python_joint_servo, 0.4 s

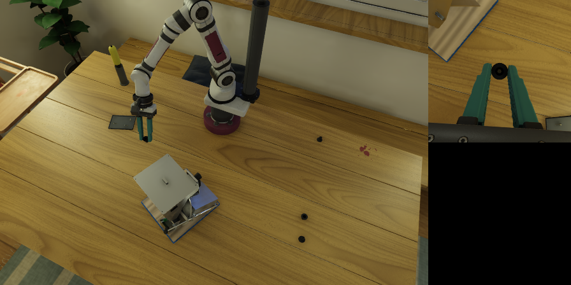R joints 43 11 127 27 39 86, 314 -179 169, 39 10 -91, 19 -98 -2, 23. Camera 768 315 1054, -51 -23 -83, -41 91 -1
arm.servo_j([0.747, 0.190, 2.218, 0.467, 0.679, 1.507])
arm.gripper.move(0.023)

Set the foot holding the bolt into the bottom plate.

arm.servo_j([0.496, -0.004, 2.265, 0.326, 0.692, 1.894])
arm.gripper.move(0.000)
